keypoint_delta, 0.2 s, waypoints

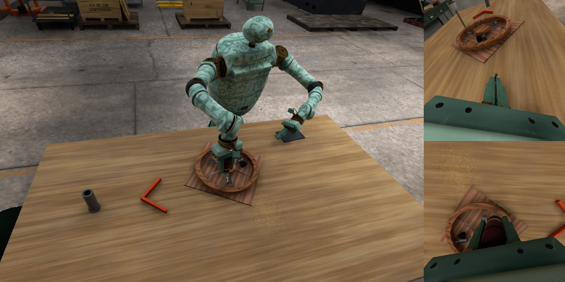R 101 691 618, 6 99 -9, -87 0 -50, 35. L 420 807 965, -72 53 -45, -22 44 87, 2. Base. Camera 1631, 4 66 75, 100 -6 0

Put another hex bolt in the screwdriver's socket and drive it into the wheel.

R501505499488500497505499507 L459525480472417477480431485 B500501500
